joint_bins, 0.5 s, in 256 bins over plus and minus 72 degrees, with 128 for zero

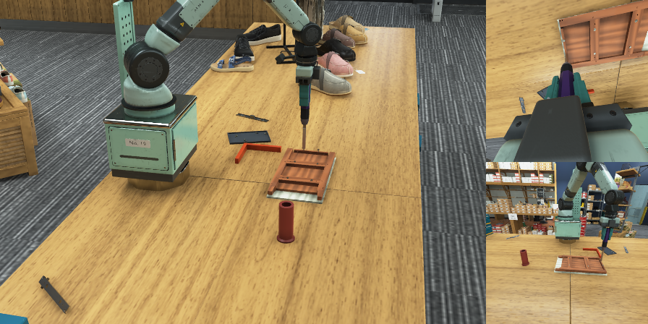R joints -32 39 1 98 -1 42 34, 427 244 203, 0 0 -100, -2 -100 0, 27. Camera 688 -1697 901, -21 88 -43, 97 23 -1

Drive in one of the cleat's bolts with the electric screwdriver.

128 129 128 129 128 126 128 0
